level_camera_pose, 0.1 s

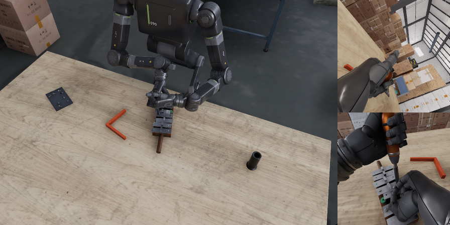R -5 1028 884, 46 74 -49, -73 -1 -69, 0, tips 18 40 106, 19 50 107, 7 45 64, -11 42 58, -22 42 52. L -94 868 854, -78 -26 57, 61 -6 79, 0, tips 66 -95 79, 22 -32 70, 5 -30 61, -11 -29 59, -29 -50 72. Base. Camera 1083, 1 77 64, 100 -1 0
R499757471546574451427499431000t500500500i500500500m500500500r500500500l500500500 L477717463422474557561494579000t500500500i500500500m500500500r500500500l500500500 B500500500

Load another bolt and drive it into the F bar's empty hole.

R500757474546574451427499431000t500503498i500498499l501499501 L477717463422475557561493579000t498499501i501497494m500497497r500498497
